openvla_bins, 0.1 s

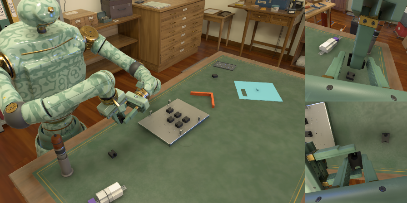R -133 68 958, 20 64 74, -59 68 -43, 24. L -129 67 965, -58 68 -44, -79 -35 50, 46. Base. Camera 775, -1 -82 -57

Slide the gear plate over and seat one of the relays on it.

128 128 128 128 128 128 1 128 128 128 128 128 128 106 128 128 128
